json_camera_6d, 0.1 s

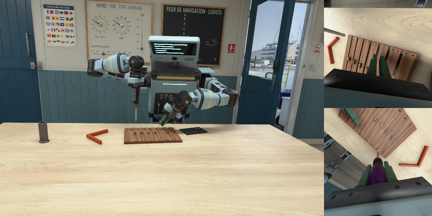R -154 -59 1222, -5 97 24, -41 20 -89, 34. L -1 93 1247, -62 71 33, 78 53 33, 8. Base. Camera 1194, 4 -97 -23
{"right": {"position": [-0.154, -0.059, 1.222], "rotation": [0.909, 0.139, -0.393, -0.414, 0.197, -0.889], "gripper": 0.034}, "left": {"position": [-0.001, 0.093, 1.247], "rotation": [-0.056, -0.461, 0.886, 0.783, 0.530, 0.325], "gripper": 0.008}, "base": [0.000, 0.000, 0.000]}

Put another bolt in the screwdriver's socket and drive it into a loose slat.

{"right": {"position": [-0.154, -0.060, 1.222], "rotation": [0.909, 0.139, -0.393, -0.414, 0.197, -0.889], "gripper": 0.000}, "left": {"position": [0.021, 0.095, 1.247], "rotation": [0.232, -0.285, 0.930, 0.788, 0.616, -0.008], "gripper": 0.009}, "base": [0.000, 0.000, 0.000]}
